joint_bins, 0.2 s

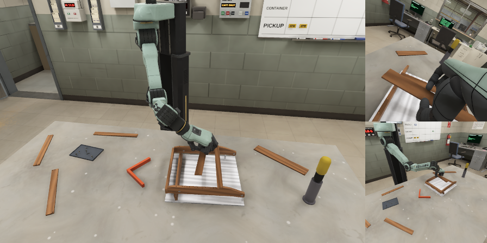R joints -53 47 64 43 -95 -51, 349 625 118, -21 1 -98, -46 88 11, 12, tips 22 34 129, 23 76 131, 8 54 75, -14 52 67. Torso joints 536. Base. Camera 1011 1070 768, -64 -55 -53, -65 76 -1

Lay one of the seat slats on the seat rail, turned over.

125 144 93 132 137 106 0 128 128 128 128 128 128 128 128 128 128 128 128 128 128 128 128
